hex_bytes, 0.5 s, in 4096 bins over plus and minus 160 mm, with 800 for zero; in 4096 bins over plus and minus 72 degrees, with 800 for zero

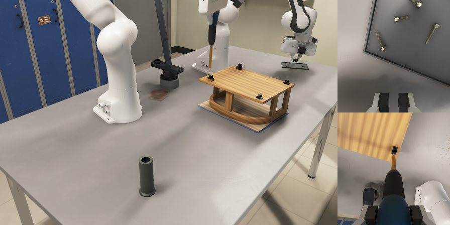R 170 238 1193, 2 100 -1, -50 0 -87, 34. L 729 561 1682, -16 98 -10, 98 17 10, 10. Camera 620, 0 47 88, 100 0 0

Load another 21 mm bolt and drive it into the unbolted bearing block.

800800800800800800FF2A6396183872B892979DF0
